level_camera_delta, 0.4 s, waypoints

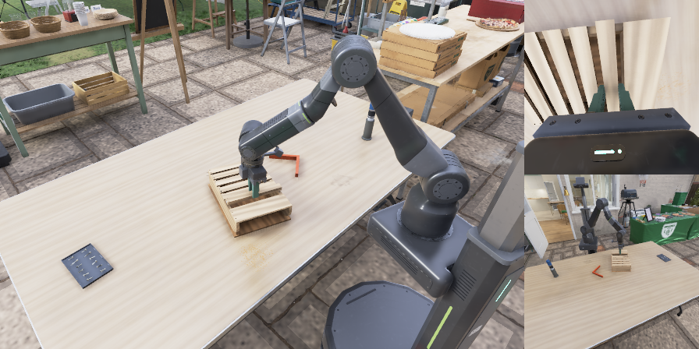R -30 780 923, -1 100 0, 40 0 -92, 23. Base. Camera 1645, 0 61 79, 100 0 0

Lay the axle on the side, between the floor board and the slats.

R498504500500500500491 B500500500
